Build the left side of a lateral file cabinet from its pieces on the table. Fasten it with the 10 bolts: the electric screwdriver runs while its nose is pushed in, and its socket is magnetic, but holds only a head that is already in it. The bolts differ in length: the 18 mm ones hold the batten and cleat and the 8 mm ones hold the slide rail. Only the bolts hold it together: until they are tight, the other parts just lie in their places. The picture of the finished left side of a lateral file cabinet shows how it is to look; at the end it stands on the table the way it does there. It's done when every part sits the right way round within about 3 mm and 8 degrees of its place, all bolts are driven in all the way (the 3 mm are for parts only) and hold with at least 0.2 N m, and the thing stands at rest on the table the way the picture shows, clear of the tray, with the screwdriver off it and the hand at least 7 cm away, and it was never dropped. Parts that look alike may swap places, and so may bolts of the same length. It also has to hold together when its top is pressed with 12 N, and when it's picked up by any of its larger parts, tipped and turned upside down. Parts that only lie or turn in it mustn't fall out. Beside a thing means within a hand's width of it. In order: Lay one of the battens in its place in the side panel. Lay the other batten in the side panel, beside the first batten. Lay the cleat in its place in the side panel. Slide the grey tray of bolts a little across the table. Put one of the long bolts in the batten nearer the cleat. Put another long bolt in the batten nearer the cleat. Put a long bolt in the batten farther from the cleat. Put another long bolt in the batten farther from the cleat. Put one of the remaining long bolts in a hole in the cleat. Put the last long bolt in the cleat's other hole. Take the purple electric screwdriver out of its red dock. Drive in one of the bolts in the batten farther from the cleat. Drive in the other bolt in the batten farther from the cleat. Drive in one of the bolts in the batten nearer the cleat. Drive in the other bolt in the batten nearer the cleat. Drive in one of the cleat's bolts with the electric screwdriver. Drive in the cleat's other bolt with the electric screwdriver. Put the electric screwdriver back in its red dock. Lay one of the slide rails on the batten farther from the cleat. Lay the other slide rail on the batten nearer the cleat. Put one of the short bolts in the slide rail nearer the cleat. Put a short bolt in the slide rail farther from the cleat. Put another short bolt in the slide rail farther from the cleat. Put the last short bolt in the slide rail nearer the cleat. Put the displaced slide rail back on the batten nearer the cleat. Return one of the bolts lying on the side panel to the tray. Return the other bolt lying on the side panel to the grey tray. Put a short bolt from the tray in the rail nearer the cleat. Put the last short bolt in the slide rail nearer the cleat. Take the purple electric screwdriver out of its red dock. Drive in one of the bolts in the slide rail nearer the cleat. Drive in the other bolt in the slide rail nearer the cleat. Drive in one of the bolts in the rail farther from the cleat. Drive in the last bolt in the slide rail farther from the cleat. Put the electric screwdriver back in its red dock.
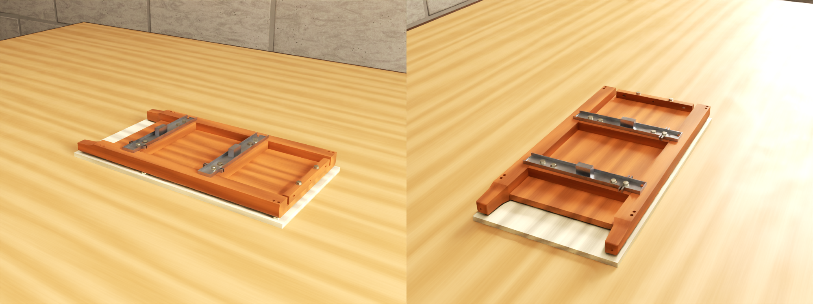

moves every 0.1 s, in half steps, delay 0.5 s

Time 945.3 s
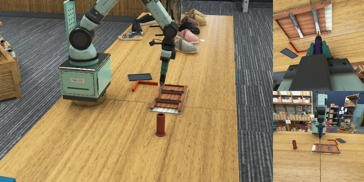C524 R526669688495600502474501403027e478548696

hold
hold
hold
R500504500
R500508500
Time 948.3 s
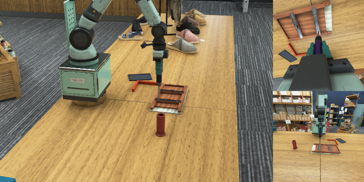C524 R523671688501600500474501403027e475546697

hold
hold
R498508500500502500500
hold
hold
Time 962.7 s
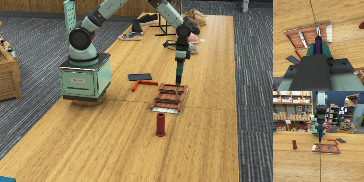C524 R549669682494600502474500403027e490559692

R500492500
R504494500
R508496498
R508500498
R506502498
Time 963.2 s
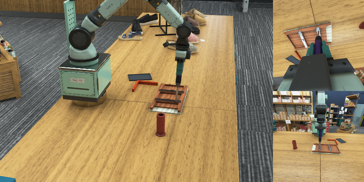C524 R549669682494600502474500403027e490559692

R504504500
hold
R502500498
R502500498
R504500498
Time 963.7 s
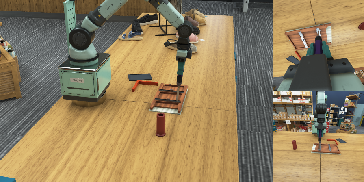C524 R550669681494600502474500403027e491559692

R506500500
R506500500500500502500
R512502496502500506500
R528504491505500516500
R540508489507500526500
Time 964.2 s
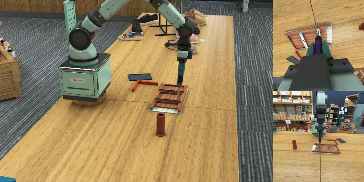C524 R551669681494600502474500403027e491560691

R542512491507500528500
R538512491507500526500
R530510493507500520500
R520508493504500512500
R510504498502498506500
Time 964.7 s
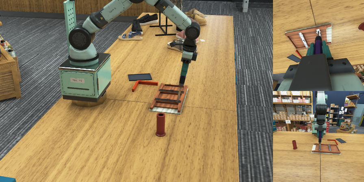C524 R556670680480598506474500403027e499571689

R500500500500500498500
R482492505495500484500
R464486511491500472500
R454486514491500466500
R450490514491500466500
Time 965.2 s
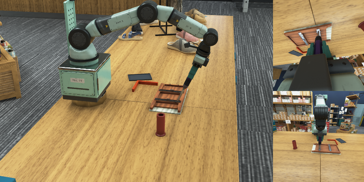C524 R563672678464593510474501403027e509590686

R448492514491500464500
R452496514491500468500
R474498507495500482500
hold
hold
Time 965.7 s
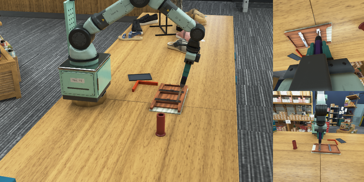C524 R553670681487599504474501403027e495565690

hold
hold
hold
hold
R500502500
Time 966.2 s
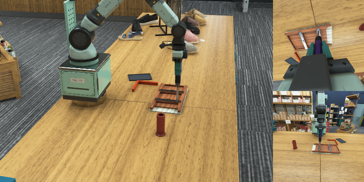C524 R547669682502600500475501403027e487555693

R500508500
R500512500
R500512500
hold
hold
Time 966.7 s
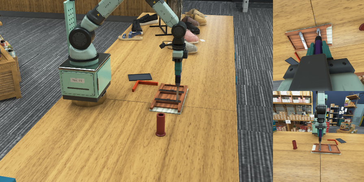C524 R547669682502600500475501403027e487556693

hold
hold
hold
R500510500
hold
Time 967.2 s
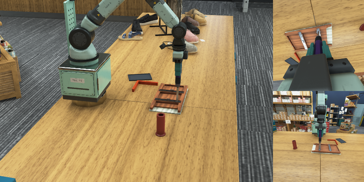C524 R547670682502600500475501403027e487556692

hold
hold
hold
hold
R498510500
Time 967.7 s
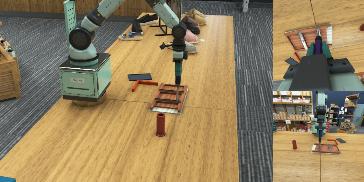C524 R547670682501600500475501403027e488556692

hold
hold
hold
hold
hold
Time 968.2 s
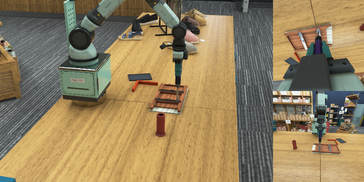C524 R547671682502600500475501403027e488556692

hold
hold
R500510500
hold
hold
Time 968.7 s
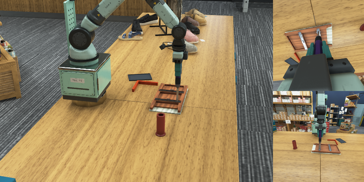C524 R547671682502600500475501403027e488556692

hold
hold
hold
hold
hold
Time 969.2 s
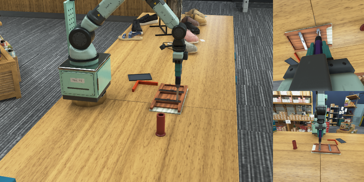C524 R547671682502600500475501403027e488557692

hold
hold
hold
hold
hold
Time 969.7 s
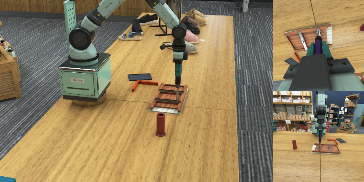C524 R547671682501600500475501403027e488557692

hold
hold
hold
hold
hold
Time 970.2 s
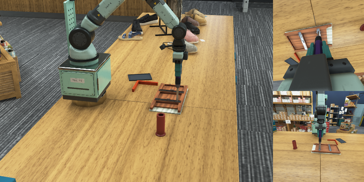C524 R547671682501600500475501403027e488557692

hold
hold
hold
hold
hold
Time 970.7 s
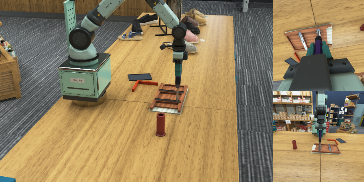C524 R547671682501600500475501403027e488557692

hold
hold
hold
hold
hold
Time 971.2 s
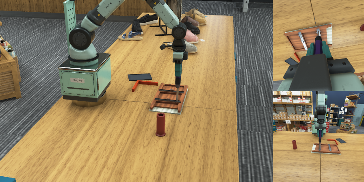C524 R547671682501600500475501403027e488557692

hold
hold
hold
hold
hold
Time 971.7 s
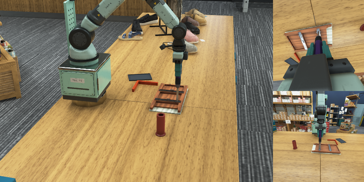C524 R547671682501600500475501403027e488557692

hold
hold
hold
hold
hold
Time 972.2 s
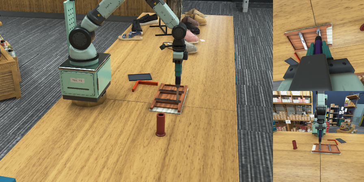C524 R547671682502600500475501403027e488557692

hold
hold
hold
hold
hold
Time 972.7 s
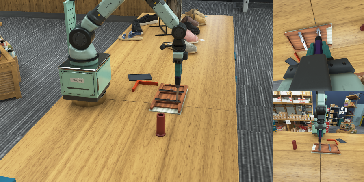C524 R547671682501600500475501403027e488557692

hold
hold
hold
hold
hold
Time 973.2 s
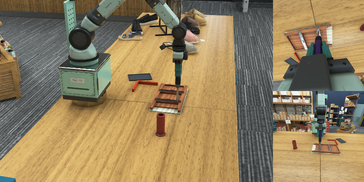C524 R547671682501600500475501403027e488557692

hold
hold
hold
R498508500
R492502500498500494500
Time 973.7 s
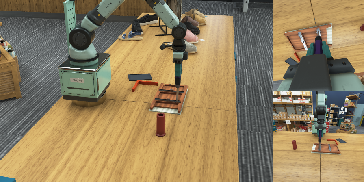C524 R547671682501600500475501403027e488557692

R486498502498500490500
R476500505495500484500
R466504509493500476500
R460506511491500472500
R460508509491500472500
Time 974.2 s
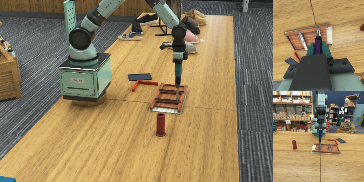C524 R547671682503600500475501403027e487556693

R462510509493500472500
R468510507493500476500
R478508505495502484500
R488506502498502492500
R494502500498500496500
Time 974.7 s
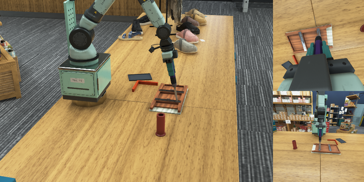C524 R538671685526596494475501403027e477547696

R498496498
R502488498500500502500
R504480494500502504500
R503470480500506508500
R499464464502510510500
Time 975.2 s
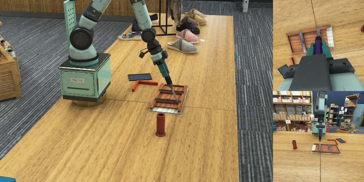C524 R532673686540591490475501403027e475546699

R494462444504514510500
R489462426504518510500
R485464416504520512500
R485464414504522512500
R485464412506522510500
